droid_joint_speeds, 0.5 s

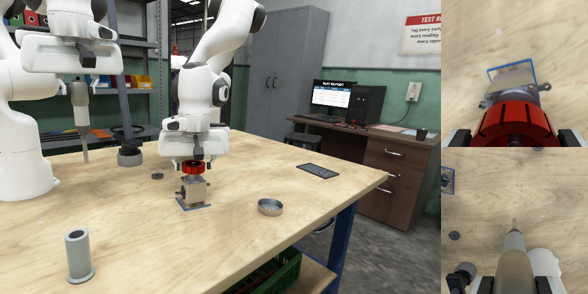R joints 8 -50 14 160 12 70 13, 326 -243 332, 0 0 -100, 0 -100 0, 37. L joints -12 24 53 135 -35 35 -141, 426 17 120, 1 0 -100, -48 -88 -1, 80. Camera 1004 -402 389, -71 64 -28, 66 75 5

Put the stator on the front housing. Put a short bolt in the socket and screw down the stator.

[0.00, 0.00, 0.00, 0.00, 0.00, 0.00, 0.00, 1.00, -0.32, 0.16, 0.33, -0.03, -0.24, 0.17, 0.16, 0.00]
